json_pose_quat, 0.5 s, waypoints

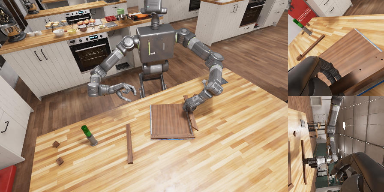R 506 -263 281, 53 66 -52, -50 75 43, 32, tips 15 23 124, 24 70 126, 6 70 125, -10 40 66, -21 39 60. L 544 110 110, 0 0 -100, 16 99 0, 24, tips 14 -26 124, 24 -65 126, 6 -65 125, -10 -43 56, -22 -42 51. Base. Camera 1110 -250 850, -72 7 -69, 17 98 -7
{"right": {"position": [0.506, -0.263, 0.281], "rotation": [0.369, -0.157, 0.859, 0.320], "gripper": 0.032, "thumb": [0.015, 0.023, 0.124], "index": [0.024, 0.070, 0.126], "middle": [0.006, 0.070, 0.125], "ring": [-0.010, 0.040, 0.066], "little": [-0.021, 0.039, 0.060]}, "left": {"position": [0.544, 0.110, 0.110], "rotation": [0.001, -0.082, -0.997, -0.001], "gripper": 0.024, "thumb": [0.014, -0.026, 0.124], "index": [0.024, -0.065, 0.126], "middle": [0.006, -0.065, 0.125], "ring": [-0.010, -0.043, 0.056], "little": [-0.022, -0.042, 0.051]}, "base": [0.000, 0.000, 0.000]}

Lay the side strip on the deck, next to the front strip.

{"right": {"rotation": [0.369, -0.157, 0.859, 0.319], "thumb": [0.015, 0.024, 0.124], "middle": [0.006, 0.071, 0.125], "little": [-0.021, 0.039, 0.059]}, "left": {"position": [0.545, 0.106, 0.111], "rotation": [-0.001, -0.087, -0.996, -0.001], "gripper": 0.009, "thumb": [0.016, -0.042, 0.120], "index": [0.023, -0.057, 0.124], "middle": [0.006, -0.058, 0.123], "little": [-0.021, -0.042, 0.051]}}
